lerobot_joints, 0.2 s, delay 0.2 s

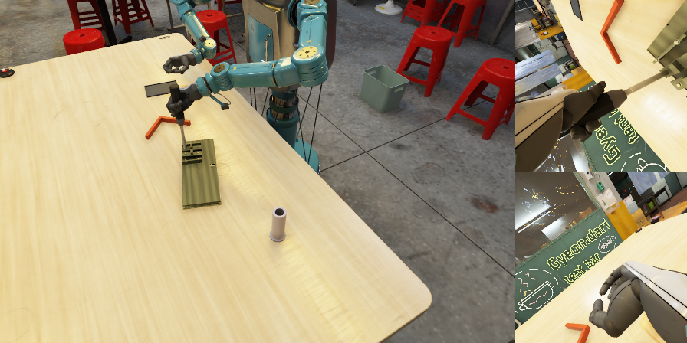R joints 80 41 -122 123 -35 -79 -160, 503 -95 128, 62 76 -20, 77 -64 -4, 3, tips 18 34 107, 18 61 108, 6 43 74. L joints 93 59 -102 110 4 -37 3, 643 271 191, 85 40 -33, -37 92 15, 0, tips 67 -96 78, 21 -32 71, 5 -29 60. Torso joints 255. Base. Camera 839 1182 833, -36 -61 -71, -87 50 1
{"right_j1.pos": 79.7, "right_j2.pos": 41.2, "right_j3.pos": -121.9, "right_j4.pos": 122.9, "right_j5.pos": -34.7, "right_j6.pos": -79.3, "right_j7.pos": -160.5, "right_grip.pos": 3, "right_thumb_x.pos": 17.7, "right_thumb_y.pos": 33.8, "right_thumb_z.pos": 106.6, "right_index_x.pos": 18.3, "right_index_y.pos": 60.8, "right_index_z.pos": 108.4, "right_middle_x.pos": 5.9, "right_middle_y.pos": 43.2, "right_middle_z.pos": 73.7, "left_j1.pos": 93.2, "left_j2.pos": 58.7, "left_j3.pos": -102.3, "left_j4.pos": 109.8, "left_j5.pos": 4.5, "left_j6.pos": -37.0, "left_j7.pos": 3.3, "left_grip.pos": 0, "left_thumb_x.pos": 66.6, "left_thumb_y.pos": -95.8, "left_thumb_z.pos": 78.1, "left_index_x.pos": 21.4, "left_index_y.pos": -31.5, "left_index_z.pos": 71.5, "left_middle_x.pos": 5.3, "left_middle_y.pos": -29.2, "left_middle_z.pos": 59.7, "t1.pos": 254.7, "forward.pos": 0.0, "left.pos": 0.0, "turn_left.pos": 0.0}

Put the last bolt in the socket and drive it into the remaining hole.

{"right_j1.pos": 79.7, "right_j2.pos": 41.2, "right_j3.pos": -121.9, "right_j4.pos": 123.0, "right_j5.pos": -34.7, "right_j6.pos": -79.4, "right_j7.pos": -160.5, "right_grip.pos": 3, "right_thumb_x.pos": 18.2, "right_thumb_y.pos": 33.0, "right_thumb_z.pos": 106.7, "right_index_x.pos": 18.3, "right_index_y.pos": 60.7, "right_index_z.pos": 108.3, "right_middle_x.pos": 5.8, "right_middle_y.pos": 43.3, "right_middle_z.pos": 73.9, "left_j1.pos": 93.0, "left_j2.pos": 50.8, "left_j3.pos": -106.3, "left_j4.pos": 114.7, "left_j5.pos": -3.2, "left_j6.pos": -54.9, "left_j7.pos": -2.8, "left_grip.pos": 0, "left_thumb_x.pos": 64.7, "left_thumb_y.pos": -95.6, "left_thumb_z.pos": 79.9, "left_index_x.pos": 21.1, "left_index_y.pos": -31.4, "left_index_z.pos": 64.8, "left_middle_x.pos": 5.3, "left_middle_y.pos": -34.9, "left_middle_z.pos": 57.4, "t1.pos": 254.3, "forward.pos": 0.1, "left.pos": 0.0, "turn_left.pos": 0.0}
